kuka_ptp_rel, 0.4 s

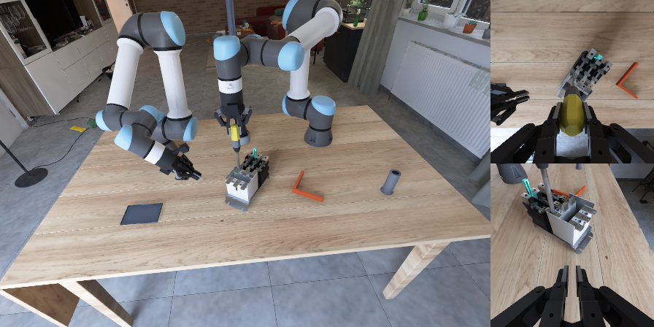R joints -13 -10 137 115 47 72, 420 -200 150, 1 71 -71, 100 0 1, 11. L joints 41 5 91 96 90 41, 370 -29 308, 0 0 -100, 0 100 0, 30. Camera 1102 -23 760, -76 2 -65, 8 100 -6

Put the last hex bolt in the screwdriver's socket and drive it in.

L: PTP_REL {A1 0.00, A2 0.11, A3 0.77, A4 0.87, A5 0.00, A6 0.00}
L: GRIP(0.0)
